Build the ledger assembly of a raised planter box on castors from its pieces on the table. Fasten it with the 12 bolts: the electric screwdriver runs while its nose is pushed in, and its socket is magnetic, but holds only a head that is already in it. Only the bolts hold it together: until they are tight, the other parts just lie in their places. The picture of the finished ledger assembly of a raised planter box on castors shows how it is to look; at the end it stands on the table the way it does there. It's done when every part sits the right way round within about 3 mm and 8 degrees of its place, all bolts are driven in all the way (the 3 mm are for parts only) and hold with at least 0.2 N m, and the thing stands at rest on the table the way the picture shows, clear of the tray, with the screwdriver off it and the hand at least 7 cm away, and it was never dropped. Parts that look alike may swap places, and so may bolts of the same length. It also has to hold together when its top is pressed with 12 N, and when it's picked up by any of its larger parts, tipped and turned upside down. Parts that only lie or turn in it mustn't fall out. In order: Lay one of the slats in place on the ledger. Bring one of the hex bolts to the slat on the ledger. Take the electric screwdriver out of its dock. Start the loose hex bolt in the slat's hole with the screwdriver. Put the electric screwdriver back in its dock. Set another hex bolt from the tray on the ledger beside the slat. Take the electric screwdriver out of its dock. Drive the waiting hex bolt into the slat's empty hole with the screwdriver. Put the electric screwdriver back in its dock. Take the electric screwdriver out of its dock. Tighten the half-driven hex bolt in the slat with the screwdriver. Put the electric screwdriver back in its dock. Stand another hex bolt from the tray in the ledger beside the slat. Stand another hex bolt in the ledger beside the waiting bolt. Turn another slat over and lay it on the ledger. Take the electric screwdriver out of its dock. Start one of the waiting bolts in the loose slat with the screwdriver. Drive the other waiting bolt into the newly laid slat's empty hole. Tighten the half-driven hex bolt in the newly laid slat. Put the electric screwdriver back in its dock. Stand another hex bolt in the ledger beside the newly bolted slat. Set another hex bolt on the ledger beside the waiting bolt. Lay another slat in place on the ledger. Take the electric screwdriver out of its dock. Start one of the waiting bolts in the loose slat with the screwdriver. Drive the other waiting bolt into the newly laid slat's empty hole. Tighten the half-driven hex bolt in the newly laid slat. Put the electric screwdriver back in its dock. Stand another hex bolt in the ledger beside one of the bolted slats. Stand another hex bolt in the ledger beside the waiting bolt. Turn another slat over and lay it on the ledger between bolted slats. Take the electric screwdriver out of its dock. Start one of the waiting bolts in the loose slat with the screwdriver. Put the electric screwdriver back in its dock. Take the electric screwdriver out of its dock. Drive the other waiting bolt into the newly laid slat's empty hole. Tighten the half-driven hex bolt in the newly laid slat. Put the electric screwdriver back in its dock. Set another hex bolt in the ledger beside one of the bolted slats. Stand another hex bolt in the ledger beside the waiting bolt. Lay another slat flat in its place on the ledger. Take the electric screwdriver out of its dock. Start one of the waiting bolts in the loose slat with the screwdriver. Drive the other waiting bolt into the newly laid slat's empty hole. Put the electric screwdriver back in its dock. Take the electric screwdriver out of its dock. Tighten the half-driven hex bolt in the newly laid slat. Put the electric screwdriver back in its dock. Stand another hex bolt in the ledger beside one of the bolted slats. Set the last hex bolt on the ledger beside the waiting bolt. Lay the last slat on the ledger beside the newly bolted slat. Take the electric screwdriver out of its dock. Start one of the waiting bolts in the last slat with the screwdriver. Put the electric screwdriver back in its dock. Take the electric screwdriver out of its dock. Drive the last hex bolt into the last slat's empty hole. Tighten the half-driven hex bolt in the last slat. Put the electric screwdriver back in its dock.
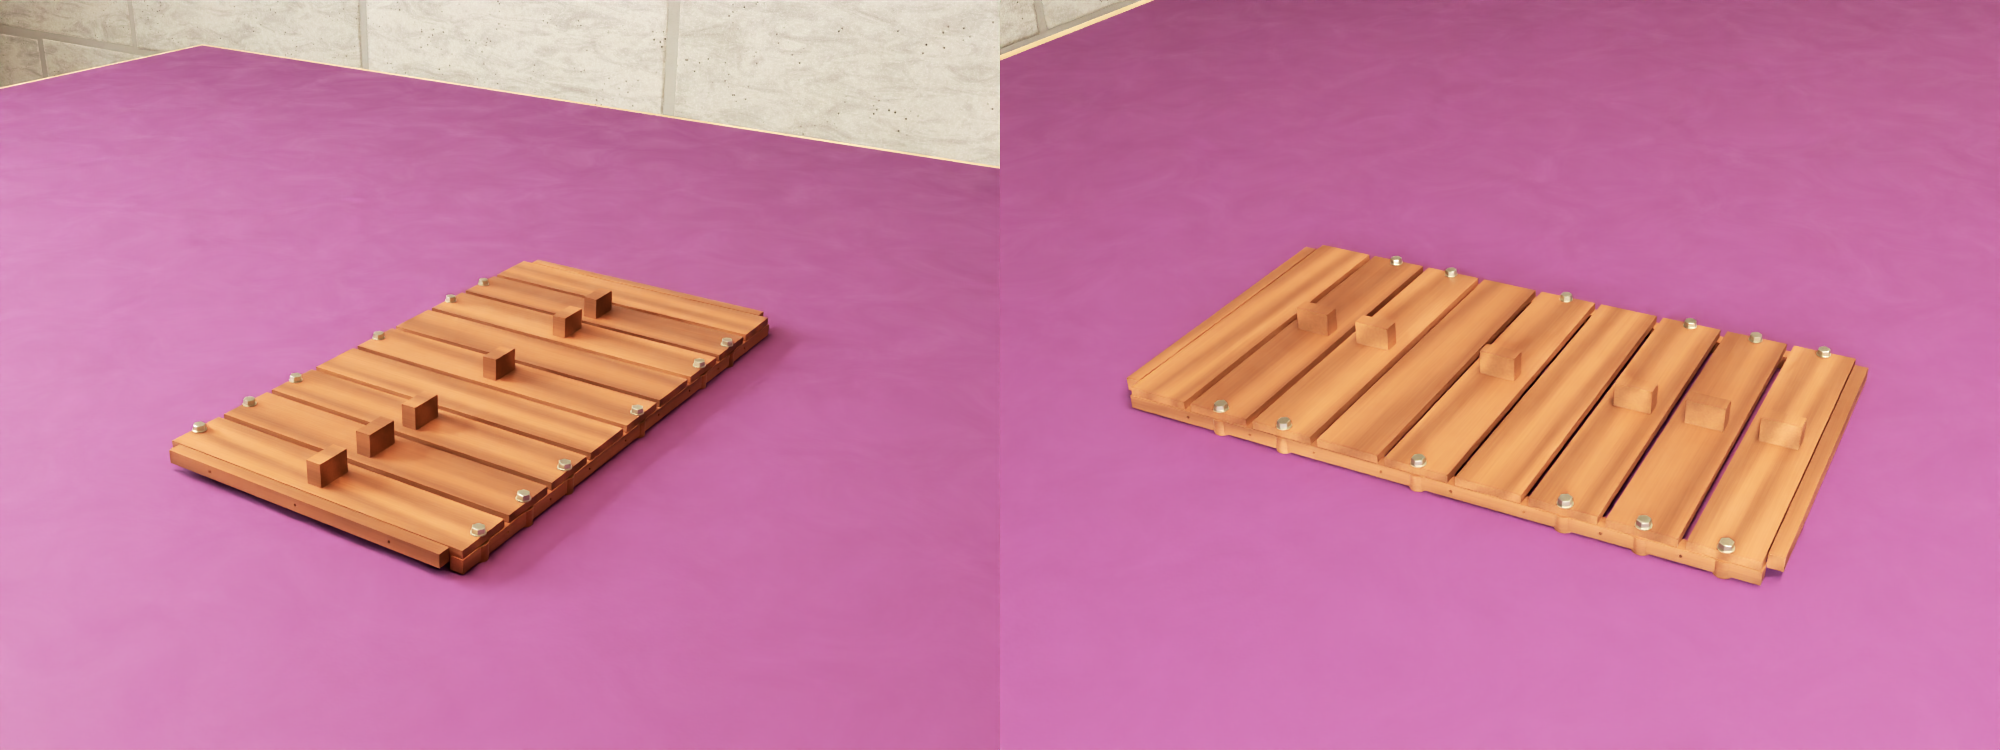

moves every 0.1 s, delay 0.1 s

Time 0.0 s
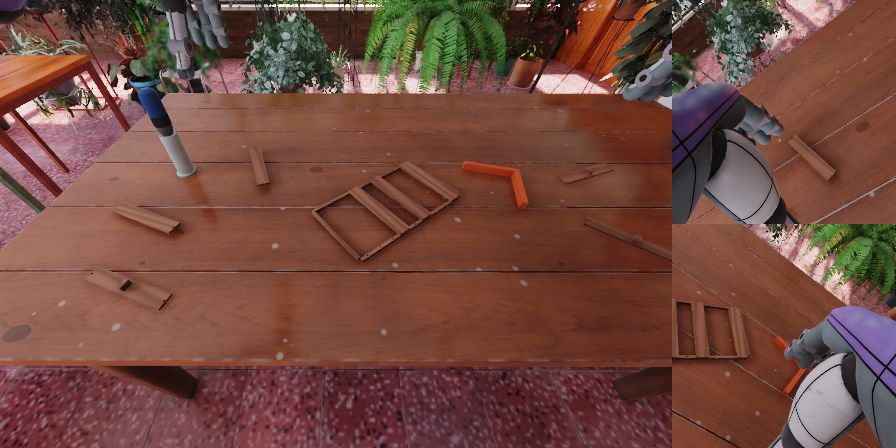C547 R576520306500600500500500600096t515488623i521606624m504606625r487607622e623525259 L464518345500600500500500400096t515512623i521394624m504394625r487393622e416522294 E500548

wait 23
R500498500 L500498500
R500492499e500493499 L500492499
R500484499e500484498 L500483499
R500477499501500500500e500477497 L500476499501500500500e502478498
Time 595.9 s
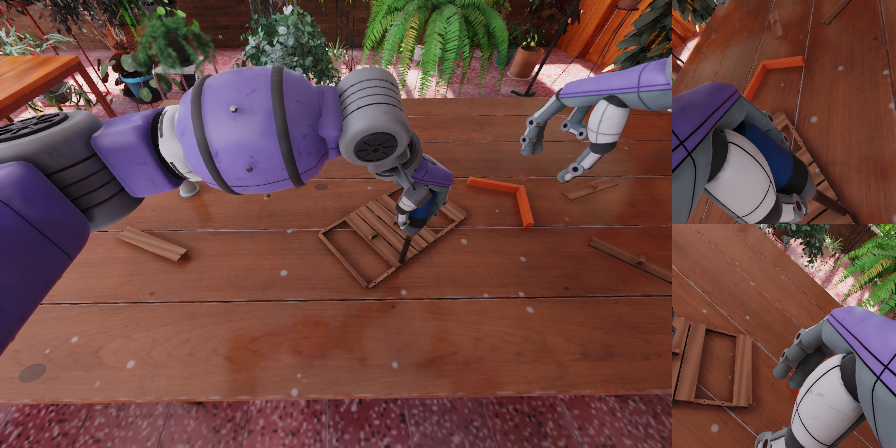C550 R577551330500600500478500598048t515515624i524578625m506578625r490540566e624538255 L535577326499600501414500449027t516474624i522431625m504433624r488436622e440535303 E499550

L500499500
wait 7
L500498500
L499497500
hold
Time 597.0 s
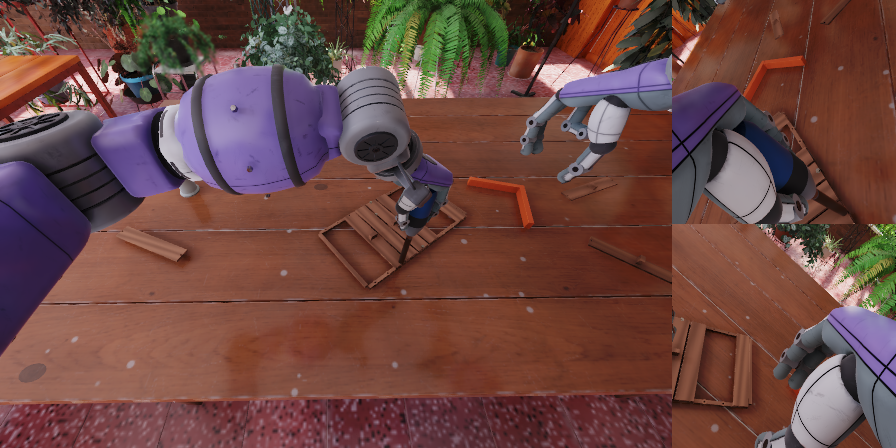C550 R577551330500600500478500598048t515515624i524578625m506578625r490540566e624538255 L535577326499600501414500449027t516474624i522431625m504433623r488436622e440535303 E499550

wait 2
L500500500
L500501500
L500501500
L500501500
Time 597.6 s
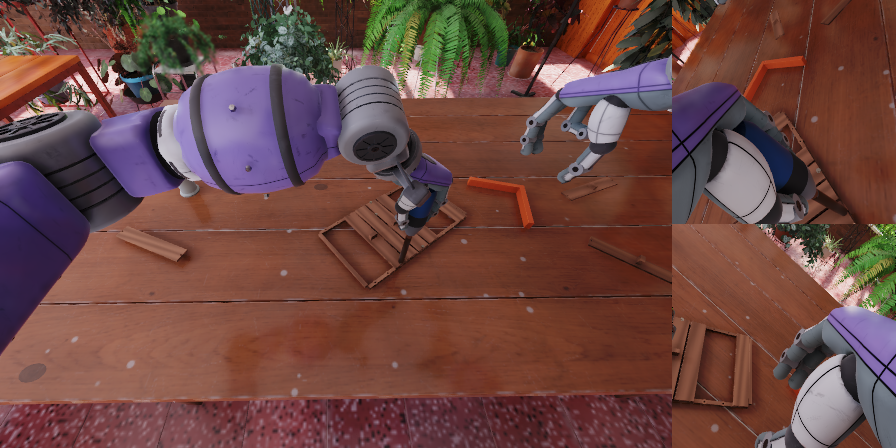C550 R577551330500600500478500598048t515515624i524578625m506578625r490540566e624538255 L535577326499600501414500449027t516474624i522431625m504433623r488436622e440536303 E499550

L500501500
L500499500
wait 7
L500501500
L500503500
L500505500m501506498
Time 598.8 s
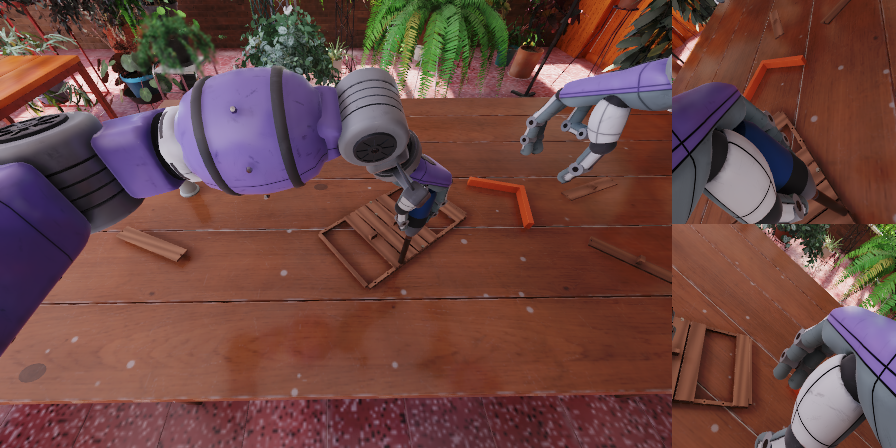C550 R577551330500600500478500598048t515515624i524578625m506578625r490540566e624538255 L535578326499600501414500449027t516474624i522431625m504433623r488436622e440536303 E499550

L500505500
hold
L499504500
L499505500
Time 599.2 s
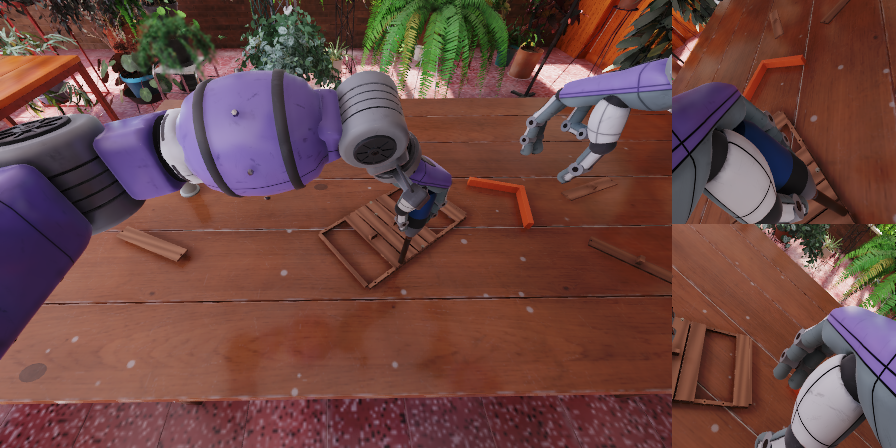C550 R577551331500600500478500598048t515515624i524578625m506578625r490540566e624538255 L535578326499600501414500449027t516474624i522432625m504433624r488436622e440536303 E499550

hold
hold
hold
hold
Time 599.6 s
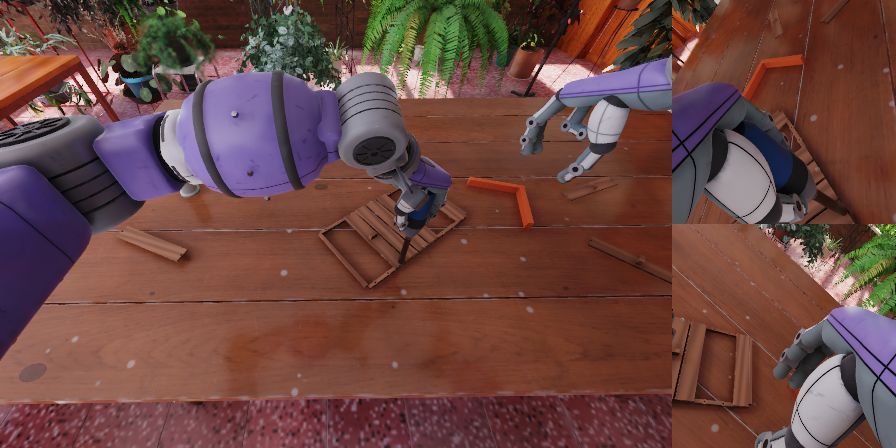C550 R577551331500600500478500598048t515515624i524578625m506578625r490540566e624538255 L535579326499600501414500449027t516474624i522432625m504433624r488436622e440536303 E499550

hold
hold
hold
L500504499e505531494
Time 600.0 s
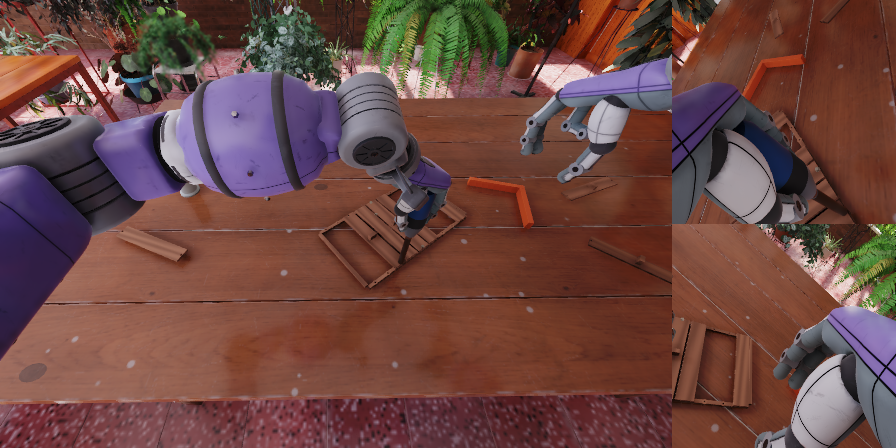C550 R577551330500600500478500598048t515515624i524578625m506578625r490540566e624538255 L535579326499600501414500449027t516474624i522432625m504433624r488436622e440536303 E499550

hold
L500503500
L500500500
L497500502498500497500
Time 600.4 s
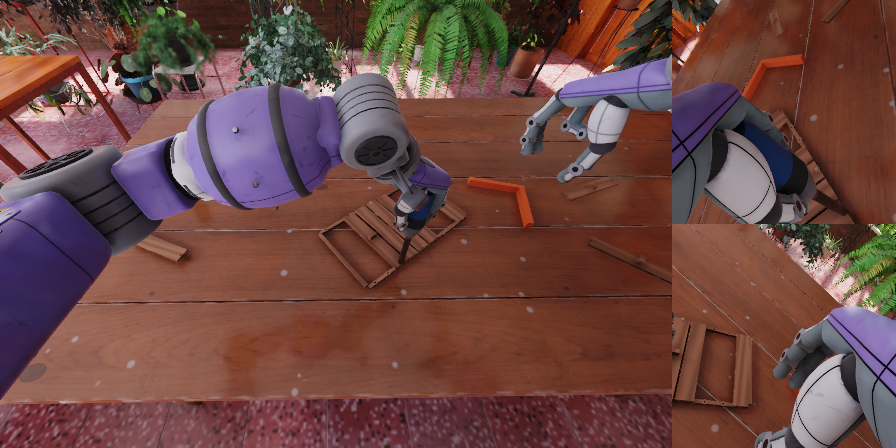C550 R577551331500600500478500598048t515515624i524578625m506578625r490540566e624538255 L535579326499600501414500449027t516474624i522432625m504433624r488436622e442544302 E499550

L490501505495500492500
L485503508493500488500t504471490
L482505510491500485500
L480506512490500484500
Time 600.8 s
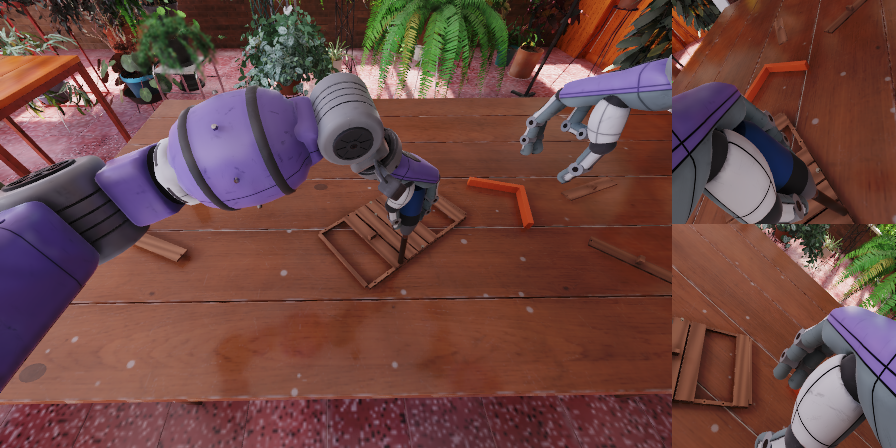C550 R577551331500600500478500598048t515515624i524578625m506578625r490540566e624538255 L533578328506600497414504449027t516474624i522431625m504433624r488436622e436547299 E499550

L479508512490500483500
L480509511491500484500
L483509509492500486500
L488506506494500490500
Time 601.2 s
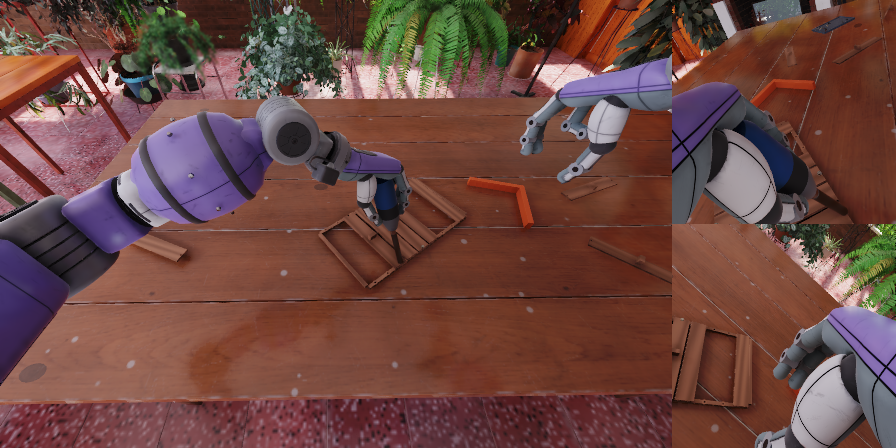C550 R577551330500600500478500598048t515515624i524578625m506578625r490540566e624538255 L524581332531593482417518448027t516474624i522431625m504433624r488436622e426555293 E499550

L495500503497500495500
L502493499501499501500
L509487495504500508500e504483511
L515483493507500513500
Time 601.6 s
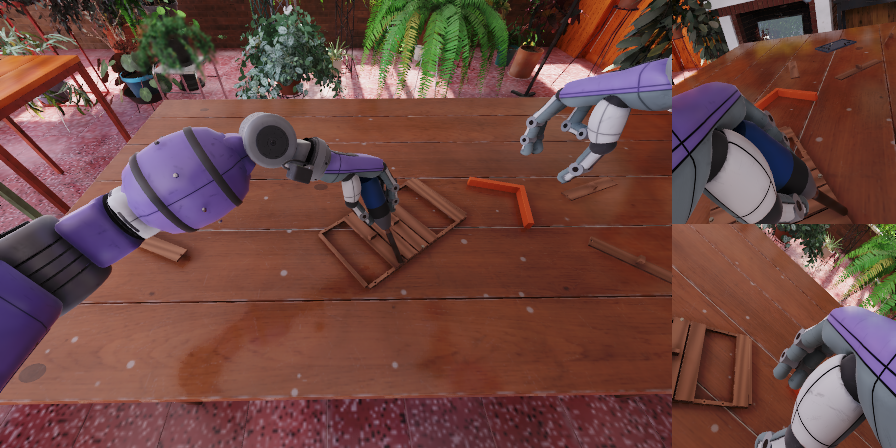C550 R577551330500600500478500598048t515515624i524578625m506578625r490540566e624538255 L522582334540589478419523446027t516474624i522431625m504433624r488436622e423557290 E499550

L520480493508500515500
L521482492509500515500
L521488490509500516500
L519493490509500515500
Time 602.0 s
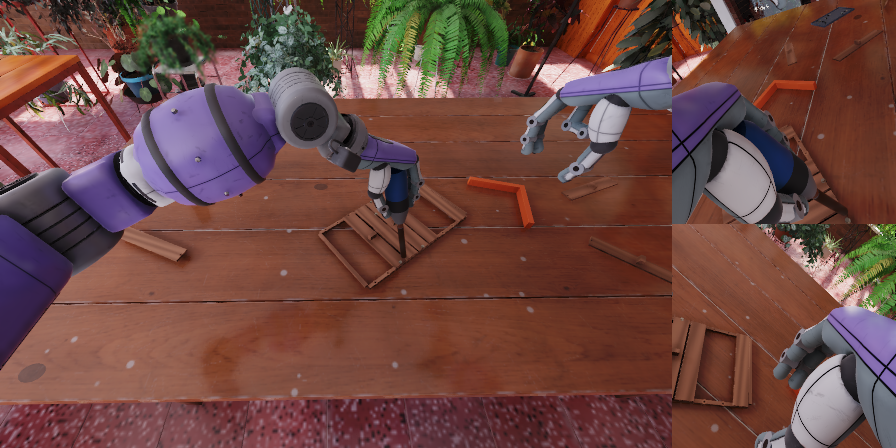C550 R577551330500600500478500598048t515515624i524578625m506578625r490540566e624538255 L529574331519597489415511448027t516474624i522431625m504433624r488436622e431546298 E499550

L517495491508500514500
L512497493506500510500
L506498497
hold
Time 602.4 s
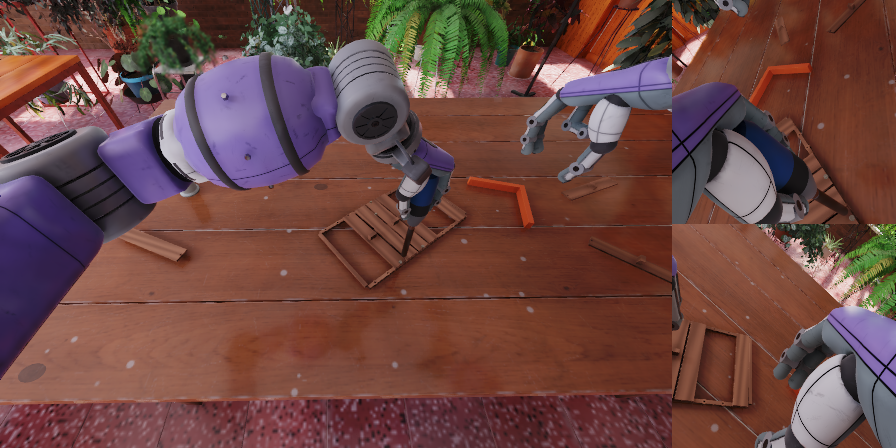C550 R577551330500600500478500598048t515515624i524578625m506578625r490540566e624538255 L535572328500600500414500449027t516474624i522431625m504433624r488436622e442539303 E499550

L499499500
hold
hold
hold
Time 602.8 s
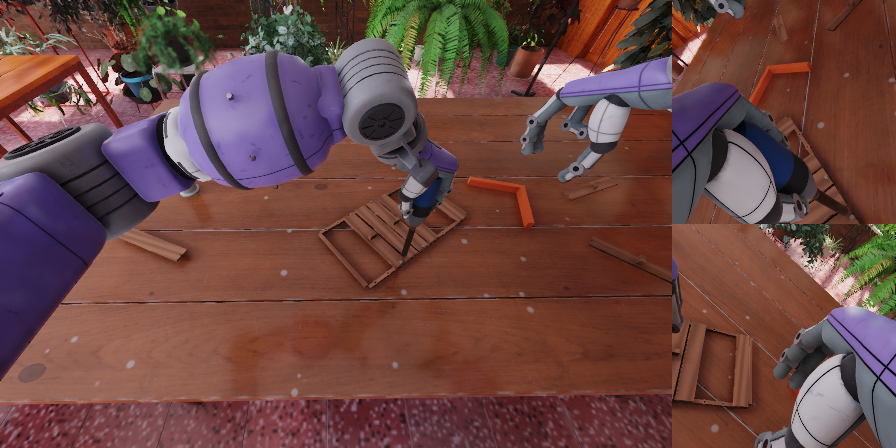C550 R577551330500600500478500598048t515515624i524578625m506578625r490540566e624538255 L536572327499600501414500449027t516474624i522431625m504433624r488436622e442539303 E499550

L499497504
L498494509
L495494519
L493498531501500500500
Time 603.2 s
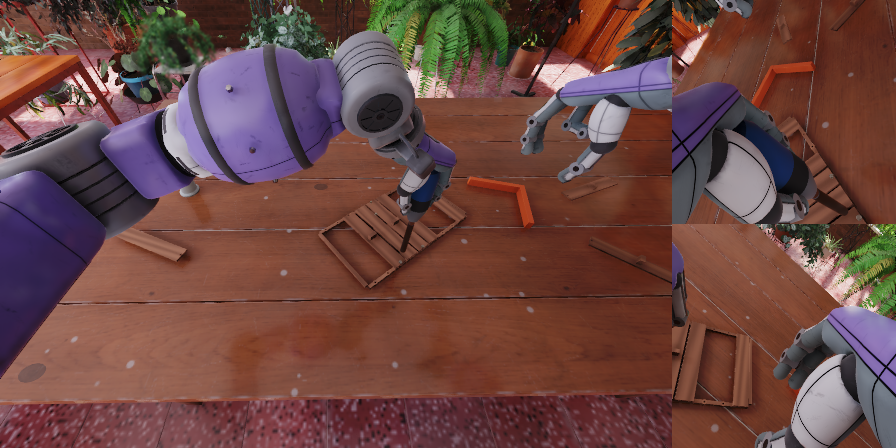C550 R577551330500600500478500598048t515515624i524578625m506578625r490540566e624538255 L535571330499600500414500449027t516474624i522431625m504433624r488436622e442538303 E499550

L490501539e502494501
L488502541501500501500
L487502541
L489502539501500500500
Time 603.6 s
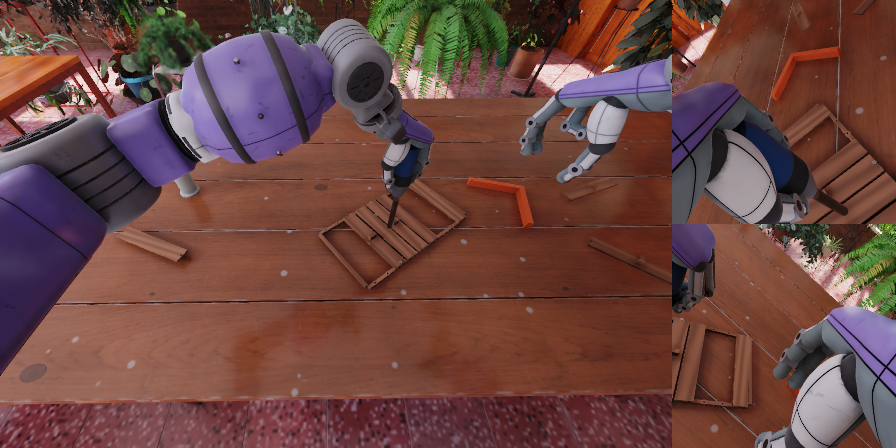C550 R577551331500600500478500598048t515515624i524578625m506578625r490540566e624538255 L531572345498600501414499449027t516474624i522431625m504433624r488436622e443537303 E499550

L491501532
L493501524501500500500
L496500515
hold
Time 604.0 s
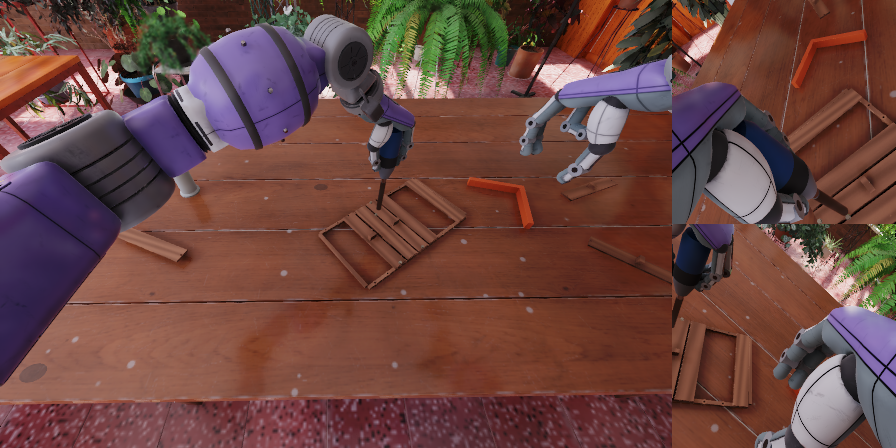C550 R577551331500600500478500598048t515515624i524578625m506578625r490540566e624538255 L527573359498600502414499449027t516474624i522431625m504433624r488436622e447536304 E499550

hold
L500499499501500500500
hold
hold
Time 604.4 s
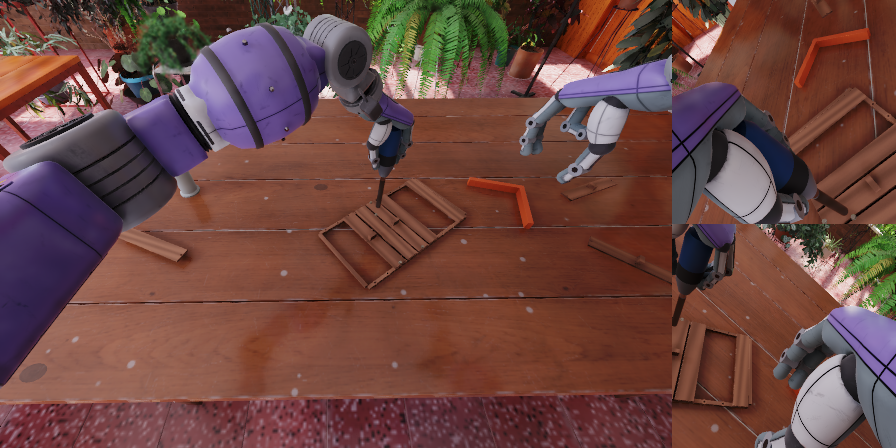C550 R577551331500600500478500598048t515515624i524578625m506578625r490540566e624538255 L527573360498600503414500449027t516474624i522431625m504433624r488436622e447536304 E499550

hold
L499500500
L499502499
L499504499
L499504498
L499504498
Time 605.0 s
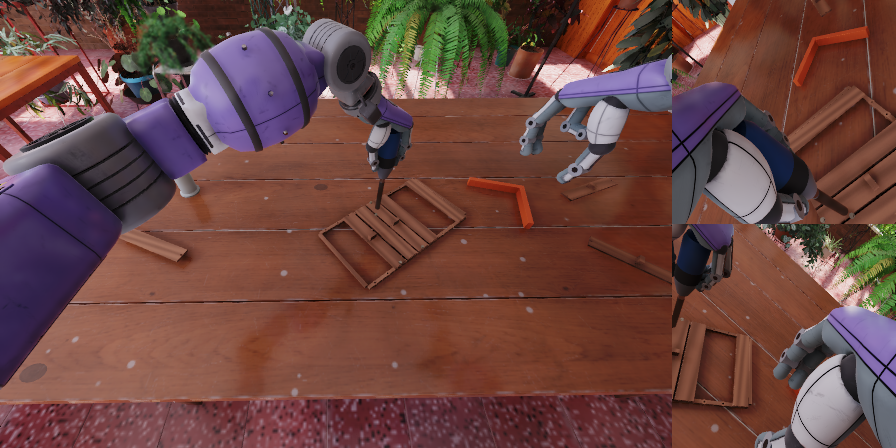C550 R577551331500600500478500598048t515515624i524578625m506578625r490540566e624538255 L526575360498600503414500449027t516474624i522431625m504433624r488436622e447537304 E499550

L499504498
L500504499
L500505499
L500506499
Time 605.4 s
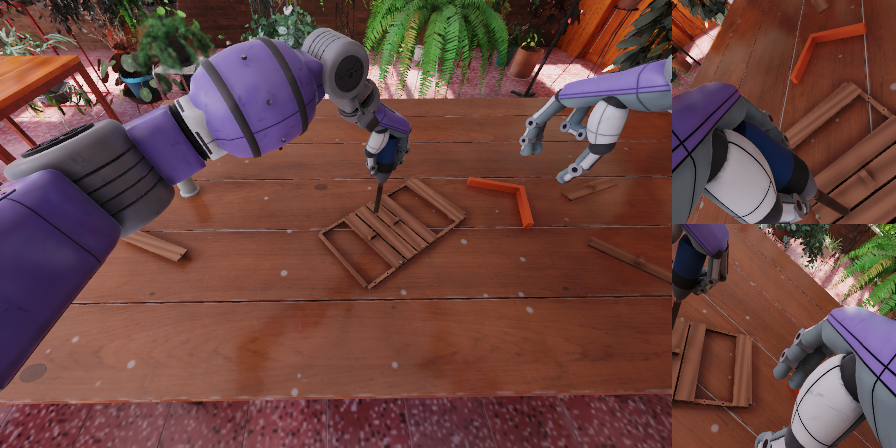C550 R577551331500600500478500598048t515515624i524578625m506578625r490540566e624538255 L526576359498600503414500449027t516474624i522431625m504433624r488436622e446539303 E499550

L500505499
L500503500i498520494
L500499500
hold
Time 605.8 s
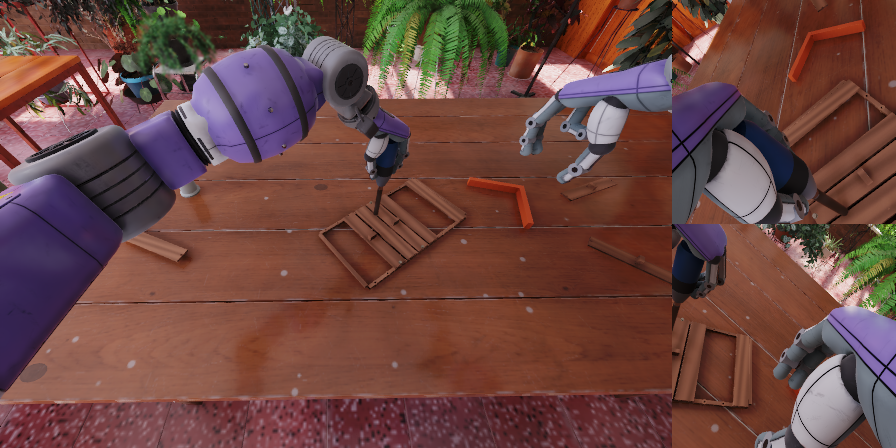C550 R577551331500600500478500598048t515515624i524578625m506578625r490540566e624538255 L526579359498600503414500449027t516474624i522431625m504434624r488436622e446540303 E499550

hold
hold
hold
hold
hold
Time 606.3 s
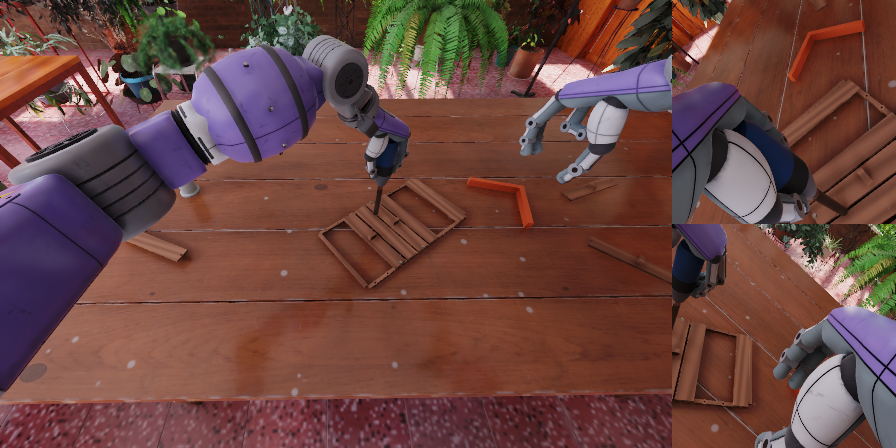C550 R577551331500600500478500598048t515515624i524578625m506578625r490540566e624538255 L526578359498600503414500449027t516474624i521431625m504434624r488436622e446540303 E499550

L500499500
L500498500
L500497500
L500497499
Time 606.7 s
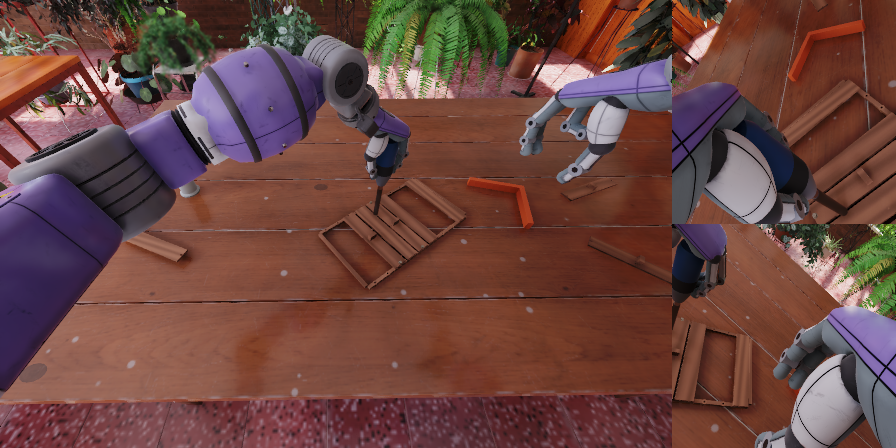C550 R577551331500600500478500598048t515515624i524578625m506578625r490540566e624538255 L526578359498600503414500449027t516474624i521431625m504434624r488436622e446539303 E499550

L501498499t503472490
L500499500
L500501500
L499503500t502472490
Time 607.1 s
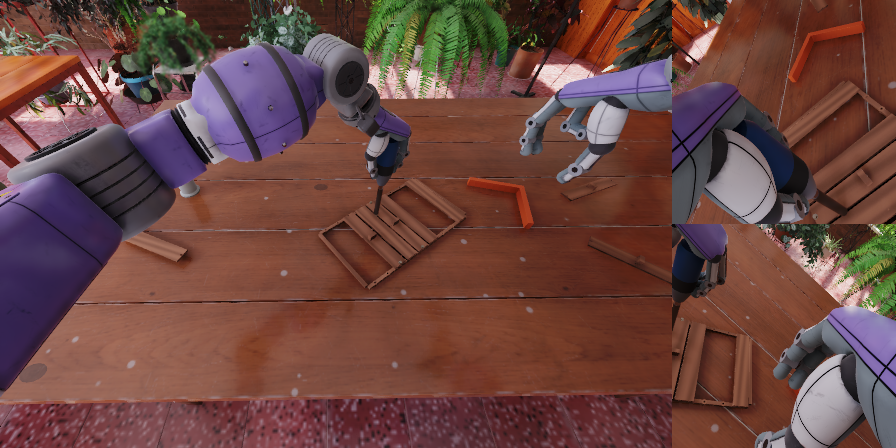C550 R577551331500600500478500598048t515515624i524578625m506578625r490540566e624538255 L526578359498600503414500449027t516474624i521431625m504434624r488436622e446539303 E499550

L500505500
L500506500
L500506500
hold
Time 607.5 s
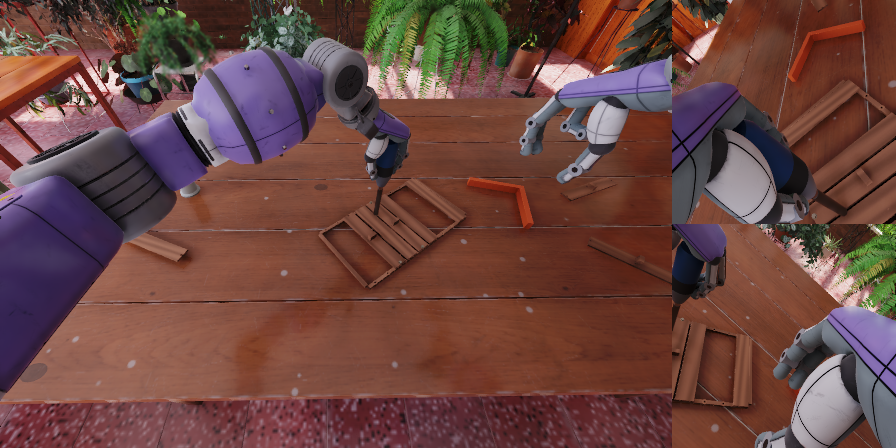C550 R577551331500600500478500598048t515515624i524578625m506578625r490540566e624538255 L526579359499600503414500449027t516474624i521431625m504434624r488436622e446540303 E499550

hold
L499504500
hold
L500504499
L500502499
L500500500
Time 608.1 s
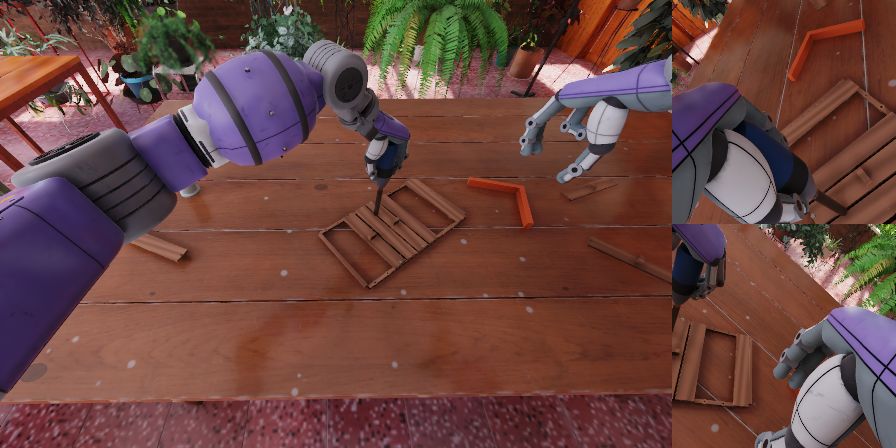C550 R577551331500600500478500598048t515515624i524578625m506578625r490540566e624538255 L526579359499600503414500449027t516474624i521431625m504434624r488436622e446540303 E499550

L499497500
L499495500
L500492501
L501489502
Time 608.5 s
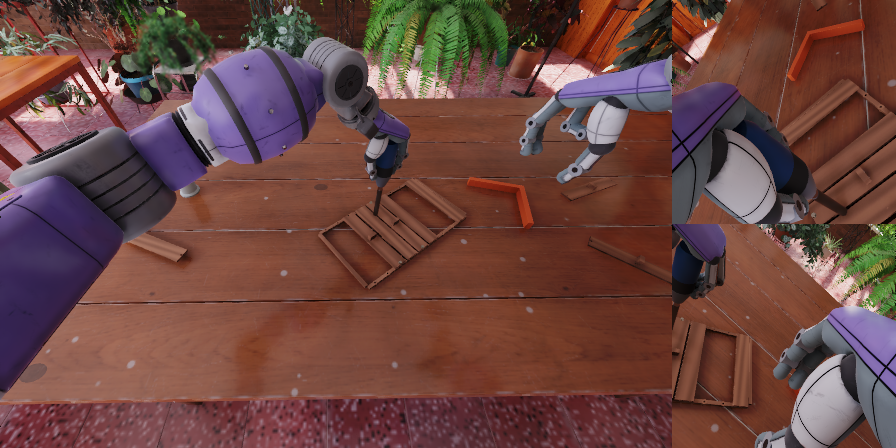C550 R577551331500600500478500598048t515515624i524578625m506578625r490540566e624538255 L526579359498600503414500449027t516474624i521431625m504434624r488436622e446540303 E499550

L502488502
L502488502
L501490502t502472490
hold
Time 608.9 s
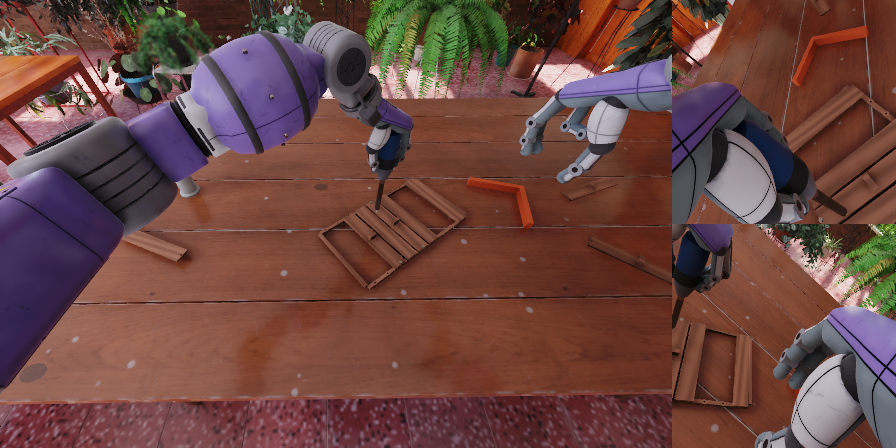C550 R577551331500600500478500598048t515515624i524578625m506578625r490540566e624538255 L526575360498600503414500449027t516474624i521431625m504434624r488436622e447538304 E499550

hold
hold
hold
hold
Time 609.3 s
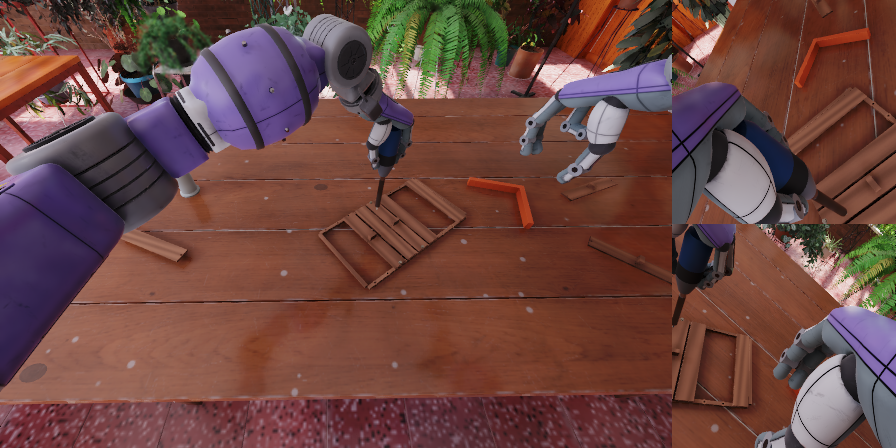C550 R577551331500600500478500598048t515515624i524578625m506578625r490540566e624538255 L526573360498600503414500449027t516474624i521431625m504434624r488436622e447537304 E499550

hold
L496497500
L490494499
L481494499
L470498499499500500500
L467501499
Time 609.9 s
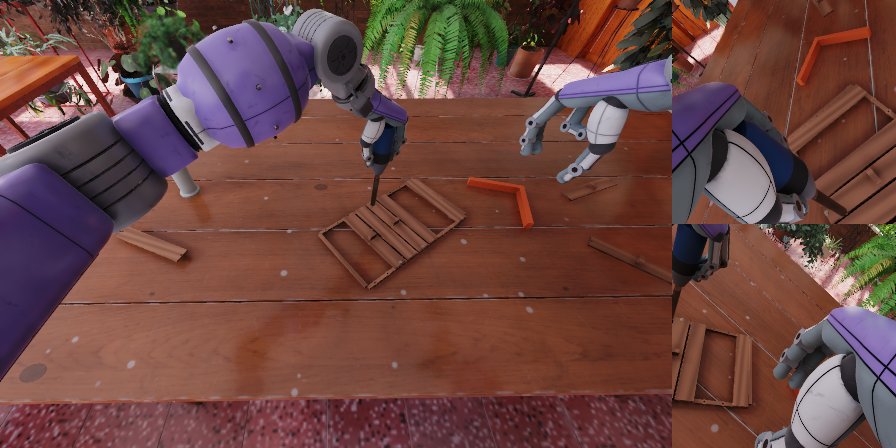C550 R577551331500600500478500598048t515515624i524578625m506578625r490540566e624538255 L523572360498600503414500449027t516474624i521431625m504434624r488436622e443537303 E499550

L471501499e476500494
L482500499
L493500499
L498500500
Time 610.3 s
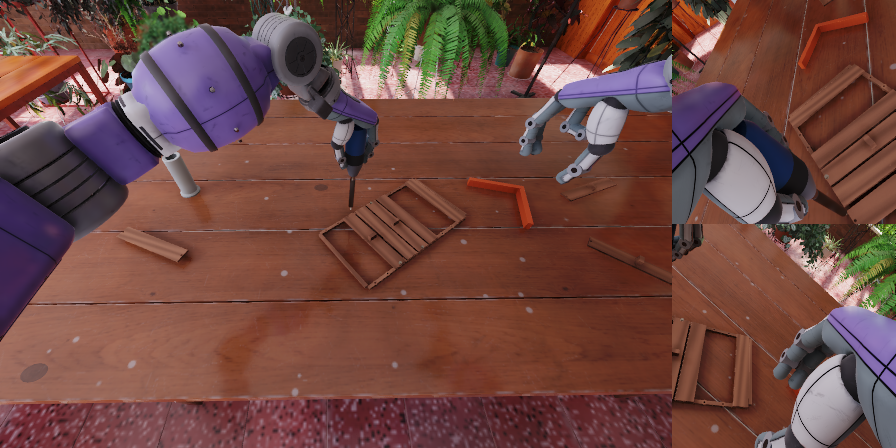C550 R577552331500600500478500598048t515515624i524578625m506578625r490540566e624538255 L511573360498600503414500449027t515474624i521431625m504434624r488436622e434538301 E499550

hold
hold
hold
hold
L501501498
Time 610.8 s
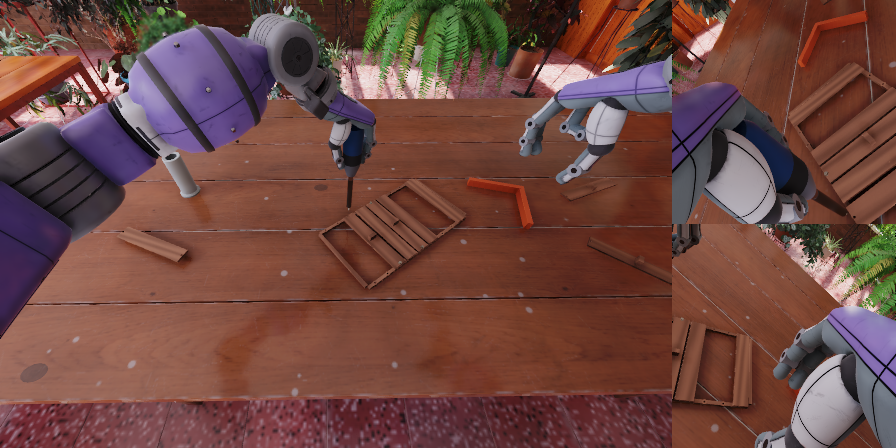C550 R577552331500600500478500598048t515515624i524578625m506578625r490540566e624538255 L510573360498600502414500449027t515474624i521431625m504434624r488436622e434538301 E499550

L500502497
L500503497
L500503498
L500503498
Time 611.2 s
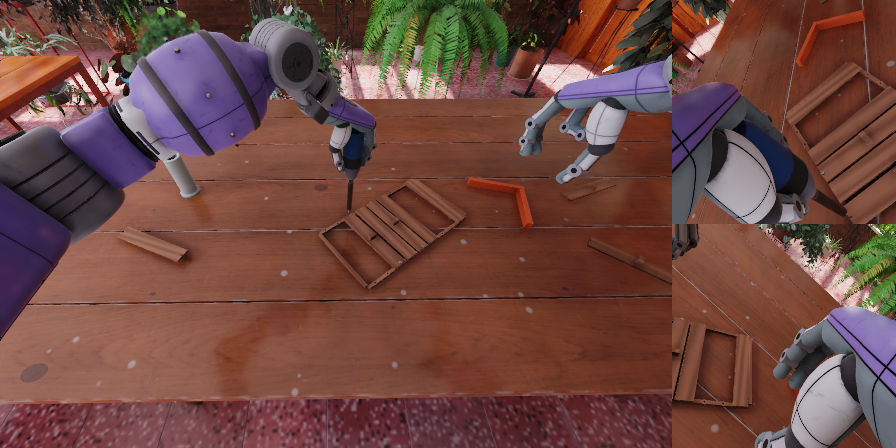C550 R577552331500600500478500598048t515515624i524578625m506578625r490540566e624538255 L510574359498600502414500449027t515474624i521431625m504434624r488436622e433539301 E499550

L499503499
L499504499
L499504500
L500504500
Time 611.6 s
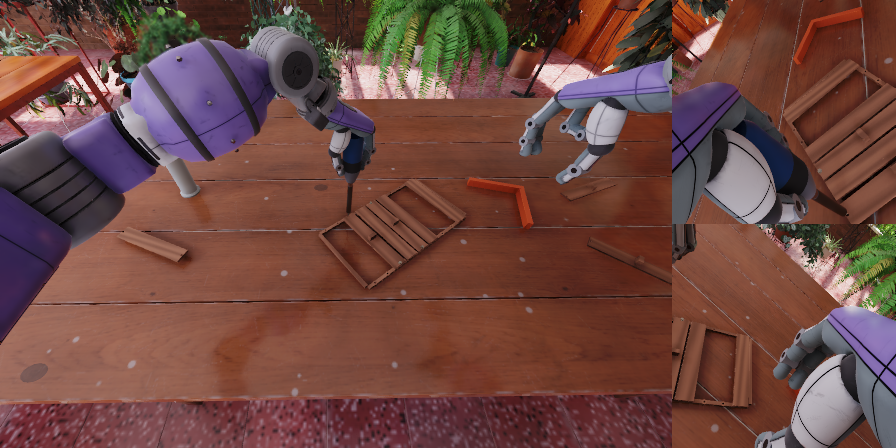C550 R577552331500600500478500598048t515515624i524578625m506578625r490540566e624538255 L510576358498600502414500449027t515474624i521431625m504434624r488436622e433540300 E499550

L500504500
L500499500
hold
hold
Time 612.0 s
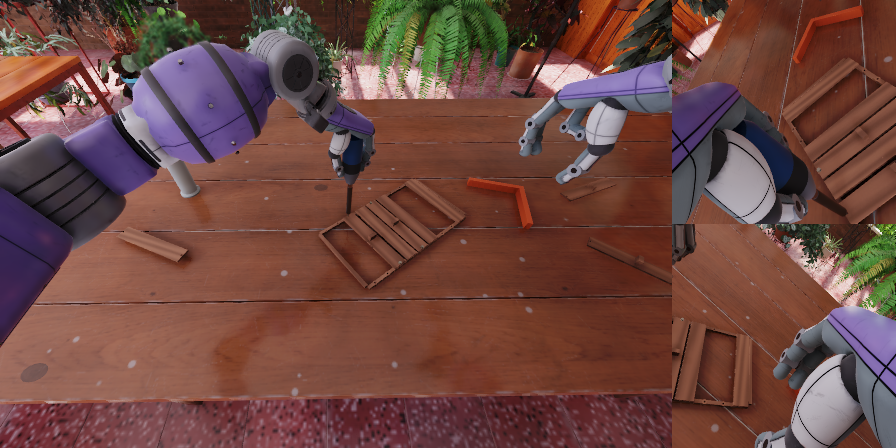C550 R577552331500600500478500598048t515515624i524578625m506578625r490540566e624538255 L510577358498600502414500449027t515474624i521431625m504434624r488436622e433540300 E499550

hold
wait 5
L500498499
hold
L500497499
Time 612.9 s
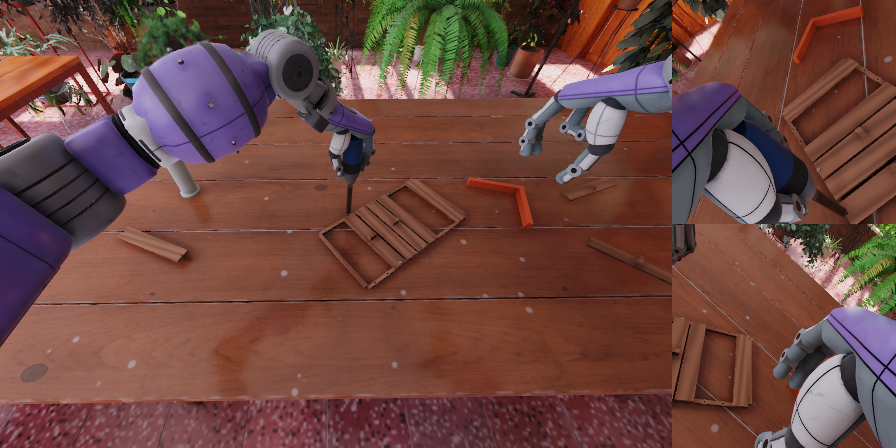C550 R577552331500600500478500598048t515515624i524578625m506578625r490540566e624538255 L510577358498600502414499449027t515474624i521431625m504434624r488436622e433540300 E499550

hold
hold
L500500500
L500501500
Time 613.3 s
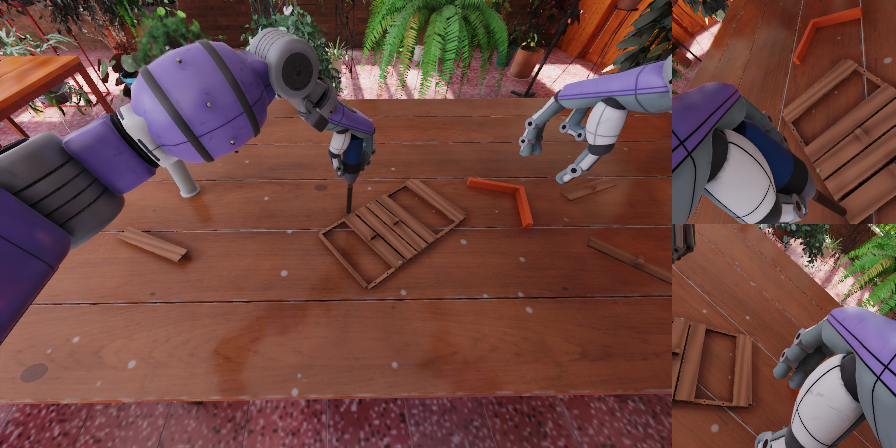C550 R577552331500600500478500598048t515515624i524578625m506578625r490540566e624538255 L510576358498600502414500449027t515474624i521431625m504434624r488436622e433540300 E499550

L501502500
L501502500
L500501500
L499501500
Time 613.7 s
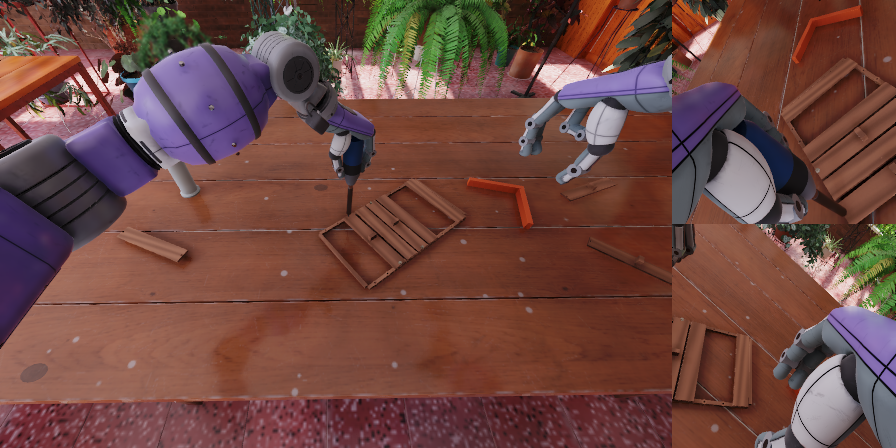C550 R577552331500600500478500598048t515515624i524578625m506578625r490540566e624538255 L510577358498600502414499449027t515474624i521431625m504433624r488436622e433541300 E499550

L500501500
hold
L500501499
L499502499
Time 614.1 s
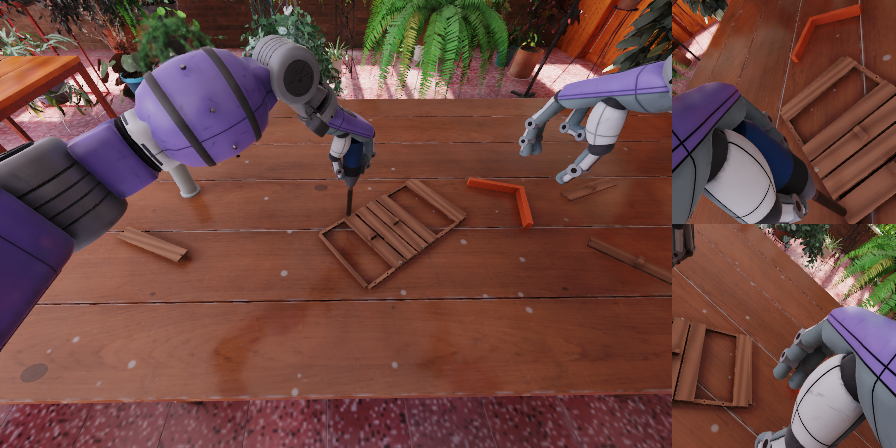C550 R577552331500600500478500598048t515515624i524578625m506578625r490540566e624538255 L510578358498600502414500449027t515474624i521431625m504433624r488436622e433541300 E499550

L500499500
L500499500
hold
hold
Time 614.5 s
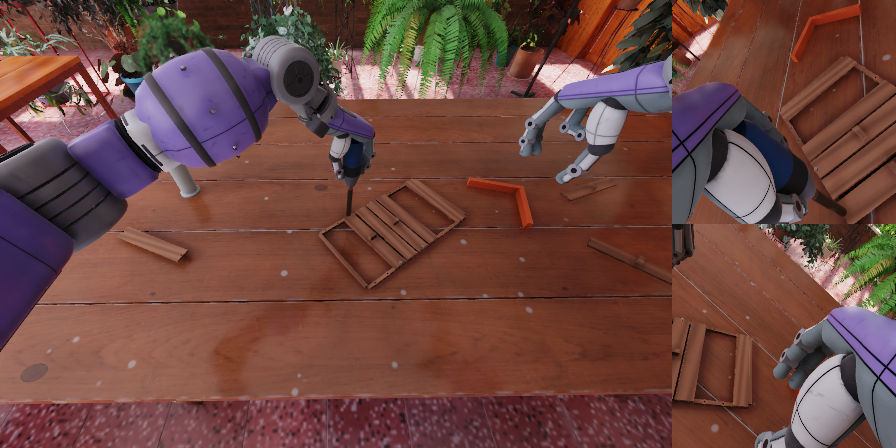C550 R577552331500600500478500598048t515515624i524578625m506578625r490540566e624538255 L510578358498600502414500449027t515474624i521431625m504434624r488436622e433541300 E499550

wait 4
L500498500
hold
L500498500
hold
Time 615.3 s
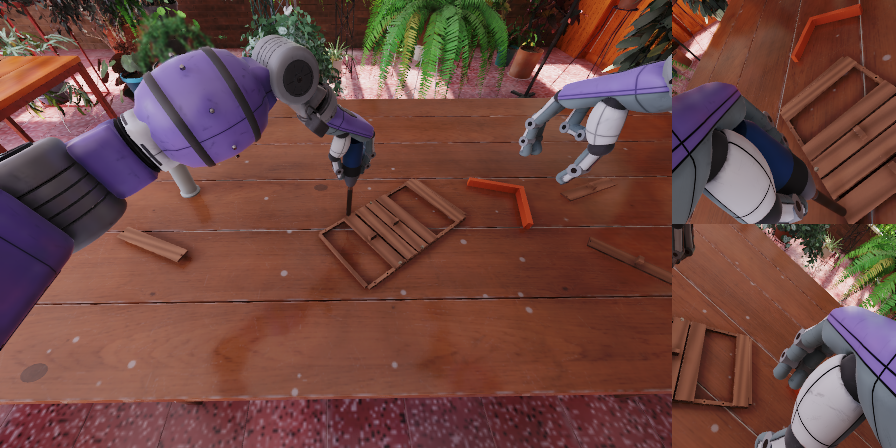C550 R577552331500600500478500598048t515515624i524578625m506578625r490540566e624538255 L510578358498600502414500449027t515474624i521431625m504433624r488436622e433541300 E499550

L501498501
L500500500
hold
hold
